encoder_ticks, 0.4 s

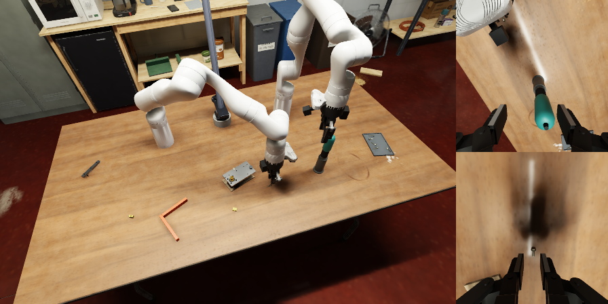R joints 31 56 -30 70 27 59 27, 477 104 65, -1 3 -100, 100 1 -1, 22. L joints 17 16 17 97 -5 67 -65, 464 299 263, 1 0 -100, -91 41 -1, 66. Camera 1001 -186 923, -64 13 -76, 26 96 -5
2402,2685,1709,2847,2356,2721,2360,22,2240,2225,2236,3156,1992,2815,1312,66

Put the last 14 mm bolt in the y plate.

2422,2711,1724,2819,2365,2733,2351,22,2180,2213,2243,3153,1993,2833,1439,66
